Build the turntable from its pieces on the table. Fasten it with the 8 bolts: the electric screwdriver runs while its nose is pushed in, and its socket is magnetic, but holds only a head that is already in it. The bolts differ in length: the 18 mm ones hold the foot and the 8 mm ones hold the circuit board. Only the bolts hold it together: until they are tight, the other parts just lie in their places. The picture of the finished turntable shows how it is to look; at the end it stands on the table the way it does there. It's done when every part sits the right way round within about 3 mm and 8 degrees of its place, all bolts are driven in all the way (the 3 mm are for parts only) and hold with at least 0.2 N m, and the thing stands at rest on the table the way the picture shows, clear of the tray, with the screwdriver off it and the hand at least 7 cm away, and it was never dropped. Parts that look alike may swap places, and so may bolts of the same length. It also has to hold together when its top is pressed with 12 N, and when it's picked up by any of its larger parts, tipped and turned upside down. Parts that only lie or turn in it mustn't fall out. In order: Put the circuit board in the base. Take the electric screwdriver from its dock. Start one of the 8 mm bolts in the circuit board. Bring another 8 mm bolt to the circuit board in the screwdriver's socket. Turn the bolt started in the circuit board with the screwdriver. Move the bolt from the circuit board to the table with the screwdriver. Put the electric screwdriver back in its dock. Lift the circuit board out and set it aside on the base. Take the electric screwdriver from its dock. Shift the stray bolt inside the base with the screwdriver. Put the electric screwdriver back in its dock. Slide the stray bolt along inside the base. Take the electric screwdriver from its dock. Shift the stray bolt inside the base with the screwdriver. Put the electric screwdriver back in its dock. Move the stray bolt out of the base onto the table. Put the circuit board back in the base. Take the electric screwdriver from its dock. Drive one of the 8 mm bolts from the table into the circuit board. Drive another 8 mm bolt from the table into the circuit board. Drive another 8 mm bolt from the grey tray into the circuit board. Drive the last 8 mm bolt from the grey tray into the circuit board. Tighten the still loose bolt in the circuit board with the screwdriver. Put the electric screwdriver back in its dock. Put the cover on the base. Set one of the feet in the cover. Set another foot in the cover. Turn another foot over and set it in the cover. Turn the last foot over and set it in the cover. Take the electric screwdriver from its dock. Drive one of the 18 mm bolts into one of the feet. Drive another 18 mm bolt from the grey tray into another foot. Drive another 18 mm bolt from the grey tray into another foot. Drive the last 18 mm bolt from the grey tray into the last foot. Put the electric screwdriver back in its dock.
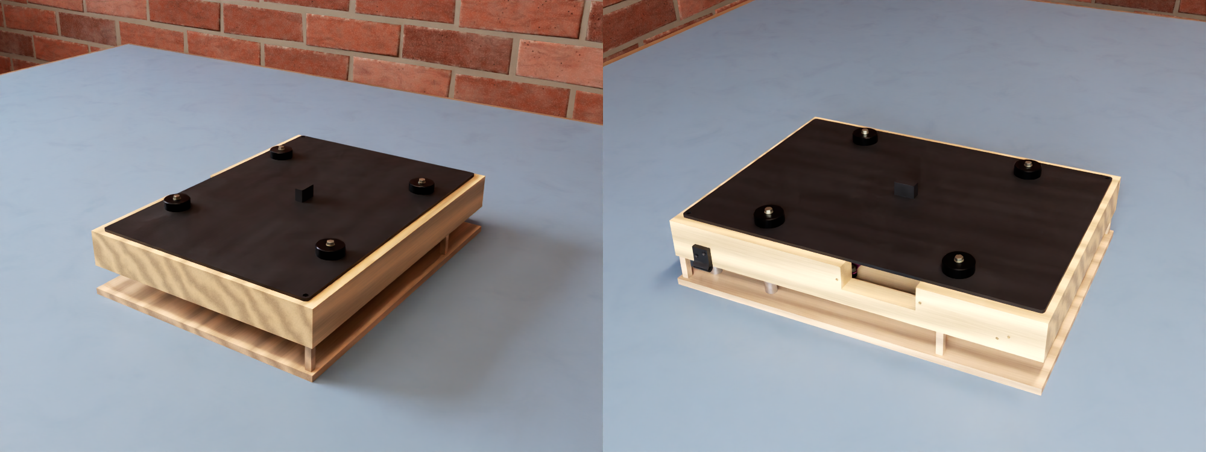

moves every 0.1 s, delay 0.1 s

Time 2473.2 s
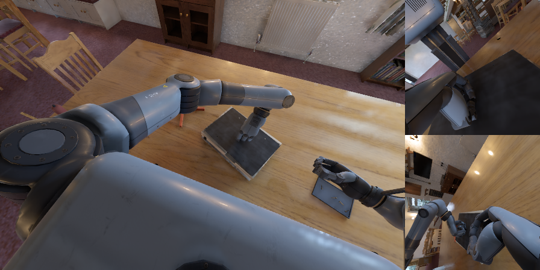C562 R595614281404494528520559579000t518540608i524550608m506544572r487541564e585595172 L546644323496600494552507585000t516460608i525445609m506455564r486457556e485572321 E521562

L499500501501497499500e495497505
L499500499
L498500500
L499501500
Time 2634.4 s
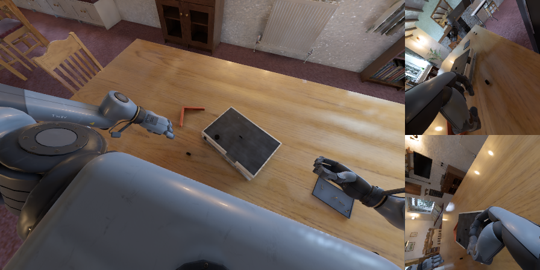C562 R595613281404494528520559579000t517539608i524550609m506544572r487541564e585595172 L459633320507598516402504520015t517475608i526432609m506456574r487459566e385524282 E521562

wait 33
L501500500
L505500501500501499500
L511499504502502498500
L518499507504503496500
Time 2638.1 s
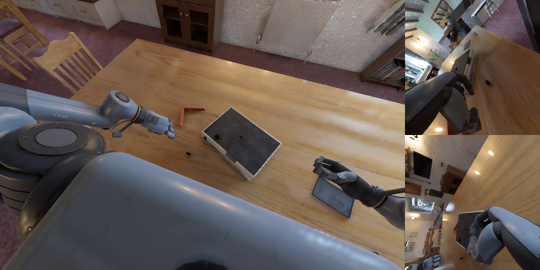C562 R595613281404494528520559579000t517539608i524550609m506544572r487541564e585595172 L461633320509598517402506521016t517476608i526432609m506456575r487459566e385525284 E521562

L525499509505504495500
L533498510505504493500
L540497510506504491500e504519520
L545497509506503490500
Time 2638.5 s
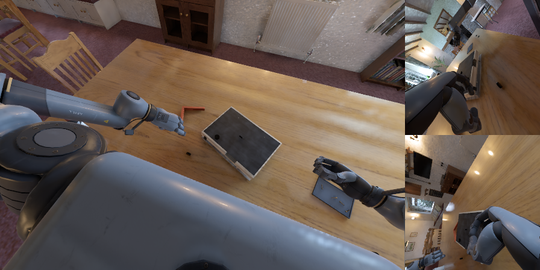C562 R595613281404494528520559579000t517539608i524550609m506544572r487541564e585595172 L475632325521595524405514528016t517476608i526432609m506456575r487459566e387531291 E521562

L548497506506502489500
L551494506506501489500
L549493504504500489500
L547491503503498489500
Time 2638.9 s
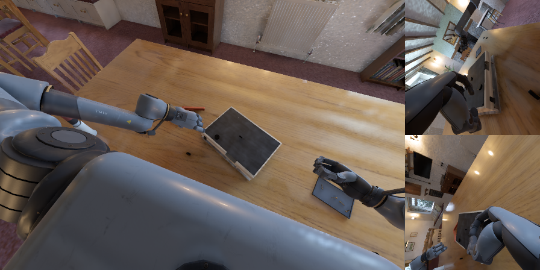C562 R595613281404495528520559579000t517539608i524550609m506544572r487541564e585595172 L495630327534589529408525531016t517476608i526432609m506456575r487459566e389541298 E521562

L541490502502496489500
L535489501500495489500e502548492
L529489501499495490500e502547486
L522489501498495492500e502545480
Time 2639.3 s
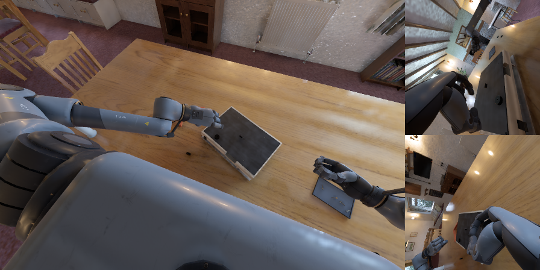C562 R595613281404494528520559579000t517539608i524550609m506544572r487541564e585595172 L514625328548582532412541525016t517476608i526432609m506456575r487459566e391565297 E521562

L514489502497495492500e503542475
L508490502497495493500e503539472
L502490502497496494500e503533471
L499491503497497494500e503528471
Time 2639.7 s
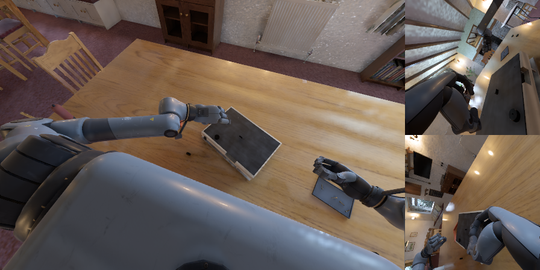C562 R595614281404494528520559579000t517539608i524550609m506544572r487541564e585595172 L519620329554578531416552517016t517476608i526432609m506456575r487459566e392582286 E521562

L497493503498497495500e503522474
L495494502499497496500e502517478
L495495502499498496500e502512482
L496496502e502508488
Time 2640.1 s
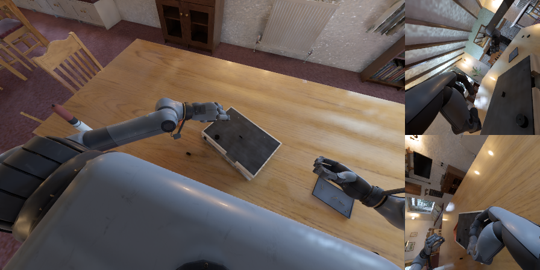C562 R595613281404494528520559579000t517539608i524550609m506544572r487541564e585595172 L517617330559575532419558512016t517476608i526432609m506456575r487459566e393590276 E521562

L498498501500499499500
hold
hold
hold
hold
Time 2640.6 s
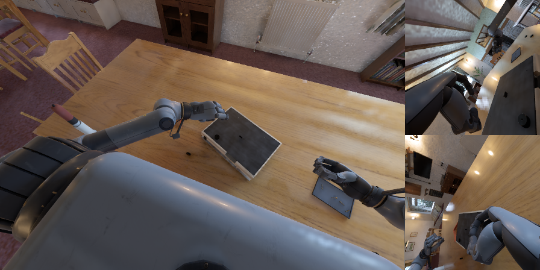C562 R595613281404494528520559579000t517539608i524550609m506544572r487541564e585595172 L516617331559574532420559512016t517476608i526432609m506456575r487459566e394591274 E521562

hold
L499503498499501502500
L496510493497503506500e500499500
L492519486496506511500e500500499
L486527480495510516500e500500500
L479531475493512521500e500500500
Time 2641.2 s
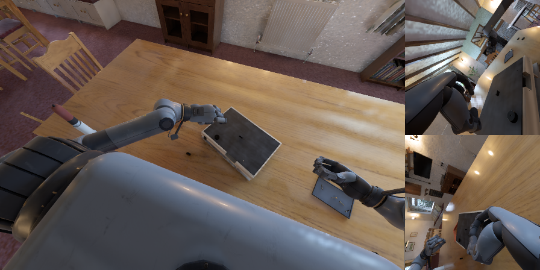C562 R595614281404494528520559579000t517539608i524550609m506544572r487541564e585595172 L514623326551582525414549515016t517476608i526432609m506456575r487459566e393591274 E521562

L473531473492513523500e500500500
L469529473492513524500e500500501
L467524476492512523500e501500501
L469518479493511520500e501500501
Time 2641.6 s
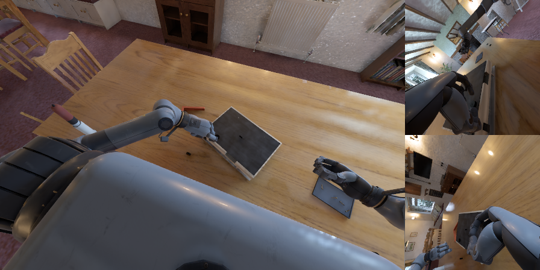C562 R595613281404494528520559579000t517539608i524550609m506544572r487541564e585595172 L501637314523597507406520528016t517476608i526432609m506456575r487459566e393591274 E521562

L475512484495509515500e501500502
L485506491497505509500
L494502497498502504500
L499500500
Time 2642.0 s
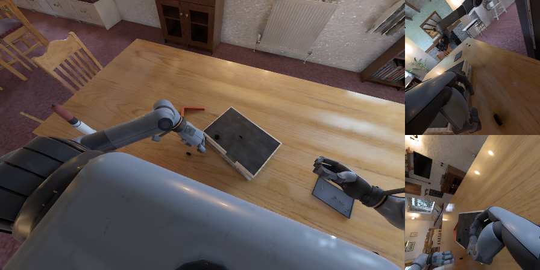C562 R595613281404494528520559579000t517539608i524550609m506544572r487541564e585595172 L491641308505600499407505538016t517476608i526432609m506456575r487459566e393590274 E521562

hold
hold
hold
L500502500
L500507500
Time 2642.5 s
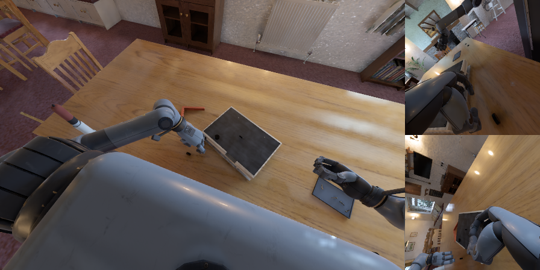C562 R595613281404494528520559579000t517539608i524550609m506544572r487541564e585595172 L491642308505600498408505538016t517476608i526432609m506456575r487459566e393590274 E521562

L500510500
L500511500
L499508500
L499504499
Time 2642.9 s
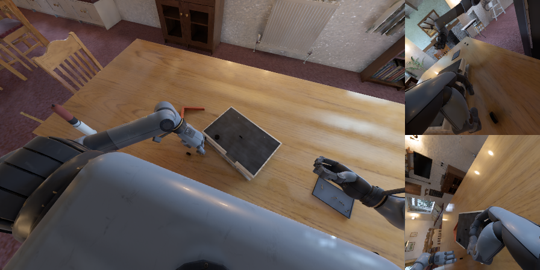C562 R595613281404494528520559579000t517539608i524550609m506544572r487541564e585595172 L491646308505600498408505538016t517476608i526432609m506456575r487459566e394591274 E521562

L500501499
hold
hold
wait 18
L499502498
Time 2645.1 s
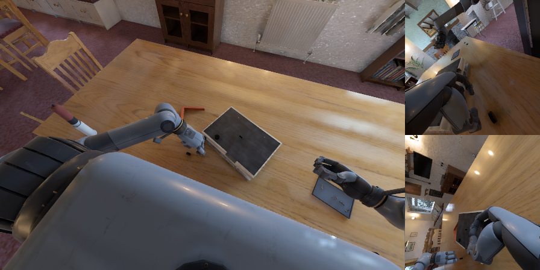C562 R595613281404494528520559579000t517539608i524550609m506544572r487541564e585595172 L491646308505600498408505538016t517476608i526432609m506456575r487459566e394591274 E521562

L498504494
L496508489e498501489
L494511485
L494513485
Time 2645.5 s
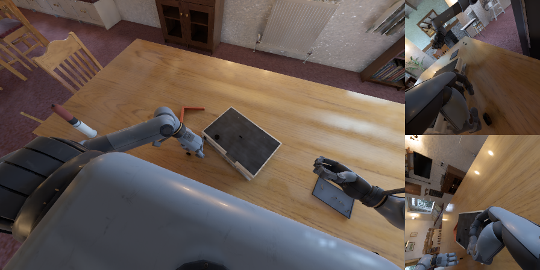C562 R595613281404494528520559579000t517539608i524550609m506544572r487541564e585595172 L489650303505600498408505538016t517476608i526432609m506456575r487459566e392591269 E521562

L495514489501501501500
L497513494
L499511498500500500500
L500510500
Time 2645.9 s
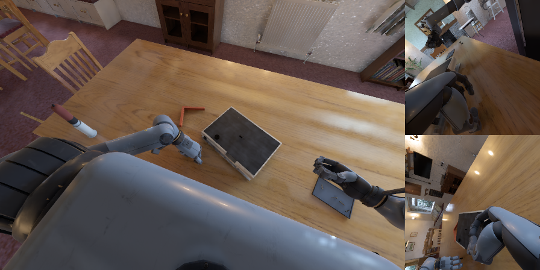C562 R595613281404494528520559579000t517539608i524550609m506544572r487541564e585595172 L488655300504600499408504538016t517476608i526432609m506456575r487459566e392591267 E521562

L501508501
L502504503
L502501504
L502500504
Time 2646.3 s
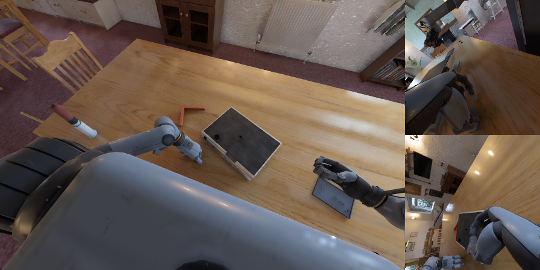C562 R595613281404494528520559579000t517539608i524550609m506544572r487541564e585595172 L488657301504600499408504538016t517476608i526432609m506456575r487459566e393592267 E521562

L502500504
L502500504
L502499504
L502498504
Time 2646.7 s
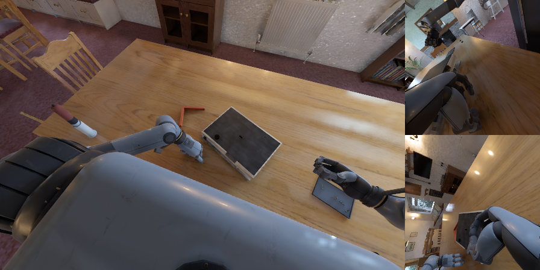C562 R595613281404494528520559579000t517539608i524550609m506544572r487541564e585595172 L489657303504600499408504538016t517476608i526432609m506456575r487459566e394593269 E521562

L501497504
L499493504
L498488504
L495488509
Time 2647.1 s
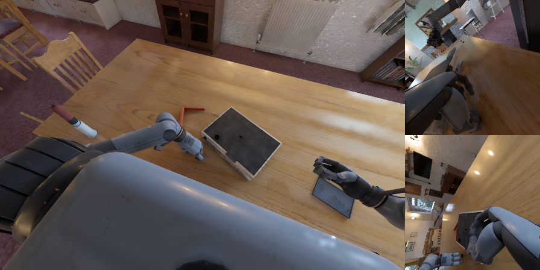C562 R595613281404494528520559579000t517539608i524550609m506544572r487541564e585595172 L489654305504600499408504538016t517476608i526432609m506456575r487459566e394592270 E521562

L493490515
L492492516
L493495512
L496498506
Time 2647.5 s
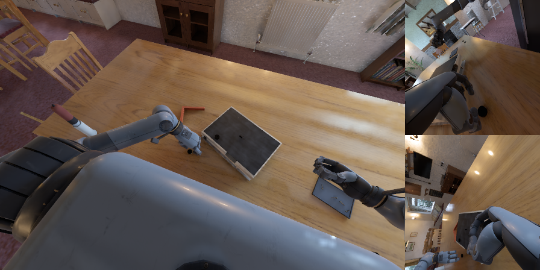C562 R595613281404494528520559579000t517539608i524550609m506544572r487541564e585595172 L486651310504600499408504538016t517476608i526432609m506456575r487459566e392590273 E521562

L499499502
hold
hold
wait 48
L499502500
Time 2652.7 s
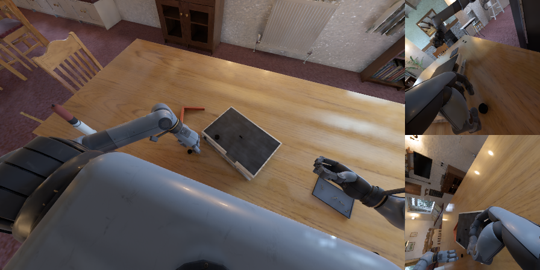C562 R595613281404494528520559579000t517539608i524550609m506544572r487541564e585595172 L486650311504600499408504538016t517476608i526432609m506456575r487459566e392590273 E521562

L499506500
L499511500
L500516500
L500517500
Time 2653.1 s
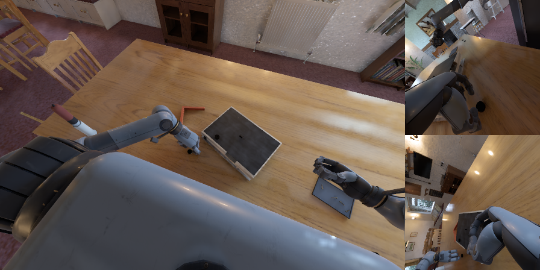C562 R595613281404494528520559579000t517539608i524550609m506544572r487541564e585595172 L485655311504600499408504538016t517476608i526432609m506456575r487459566e393591273 E521562

L500516500
L500513500
L499509500
L499505500
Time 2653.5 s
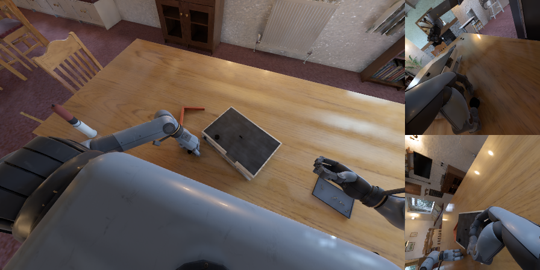C562 R595613281404494528520559579000t517539608i524550609m506544572r487541564e585595172 L485661311504600499408504538016t517476608i526432609m506456575r487459566e395593272 E521562

L499503500
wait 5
Lt500501501
L500501500
L500498499
Lt500496501i500505500
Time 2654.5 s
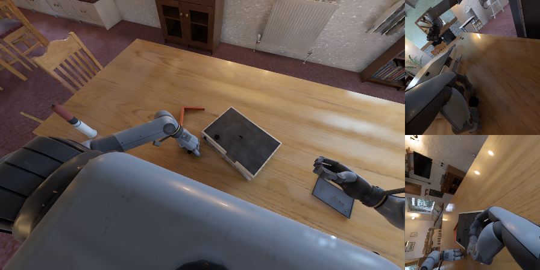C562 R595613281404494528520559579000t517539608i524550609m506544572r487541564e585595172 L485661311504600499408504538016t517476608i526431609m506456575r487459566e394593272 E521562

Lt500495500
L500499500i500505500
hold
Lt500501499i500501499m500500499
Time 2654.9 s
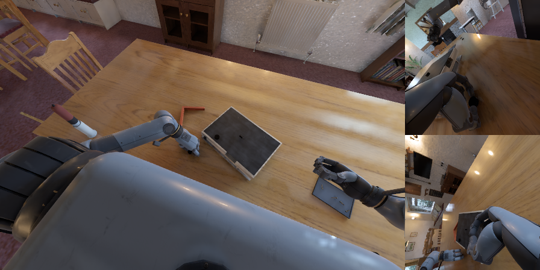C562 R595613281404494528520559579000t517539608i524550609m506544572r487541564e585595172 L485661311504600499408504538010t517472608i525436609m506456575r487459566e394593272 E521562

Li500501499m500500498r500500498
Li500502499m500500497
Lr500500498
L500499500m500500498r500500498
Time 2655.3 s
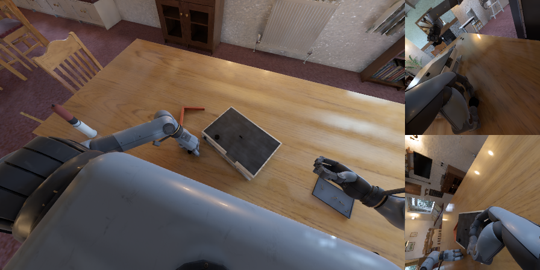C562 R595613281404494528520559579000t517539608i524550609m506544572r487541564e585595172 L485660311504600499408504538011t517474607i525437608m506456572r487459565e394593272 E521562

L499496500t500499500e500501497
L499490500
L501483500i500501500
L501481501t500499500
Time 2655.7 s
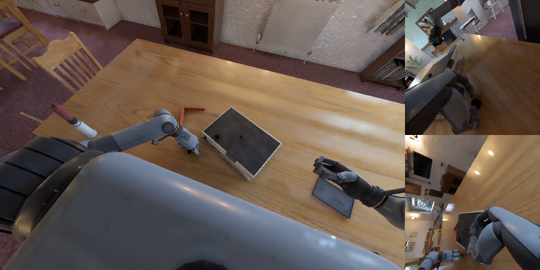C562 R595613281404494528520559579000t517539608i524550609m506544572r487541564e585595172 L485656311504600499408504538009t517473607i525438608m506456571r487459563e394592272 E521562

L499506500
L499515499t500499500i500501500
hold
Lt500499500i500501500
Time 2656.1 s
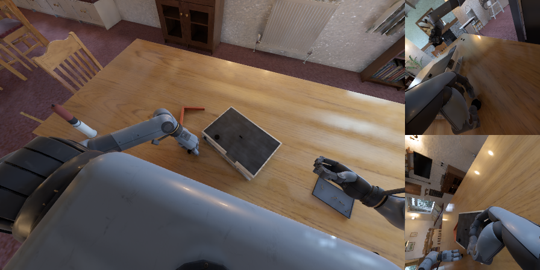C562 R595613281404494528520559579000t517539608i524550609m506544572r487541564e585595172 L485658311504600499408504538008t517472607i525440608m506456571r487459563e394592272 E521562

Li500501500
Lt500499500
Lt500499500i500501500
hold
Lt500499500i500501500
Lt500499500i500501500
Lt500499500
Lt500499500i500501500
Lt500499500i500501500
Lt500499500
Lt500499500i500501500
Lt500499500
Lt500499500i500501500
Lt500498500i500501500
hold
Li500501500
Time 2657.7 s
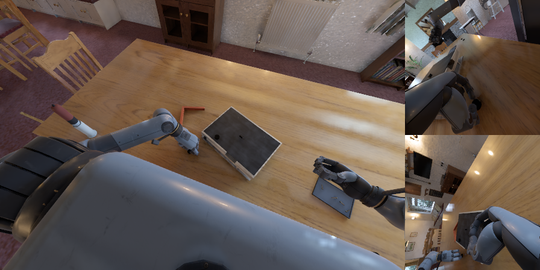C562 R595613281404494528520559579000t517539608i524550609m506544572r487541564e585595172 L485658311504600499408504538001t518467607i525444608m506456571r487459563e394592272 E521562

Li500501500
Lt500499500
Li500501500
Lt500499500i500501500
Li500501500
Lt500499500i500501500
hold
Lt500499500i500501500
Lt500499500
Li500501500
Lt500499500
Lt500499499i500501500
Lt500499499
Lt500499500
hold
Lt500499500
Li500501500
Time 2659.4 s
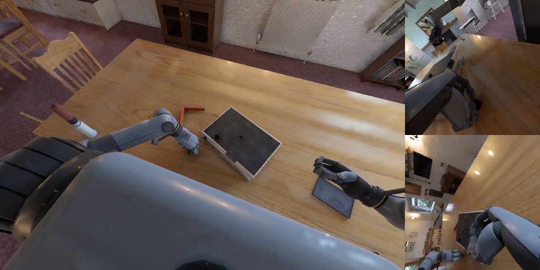C562 R595613281404494528520559579000t517539608i524550609m506544572r487541564e585595172 L485658311504600499408504538000t518463607i524448608m506456571r487459563e394592272 E521562

hold
hold
Lt500499500
hold
hold
Li500501500
hold
hold
Lt500499500
hold
hold
hold
hold
Li500501500
hold
hold
Lt500499500
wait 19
L500499500t499500500i500499500
L499496500t500506501i501493501m500500501r500500502
L499492500t499512501i501485500m500500503r500500503
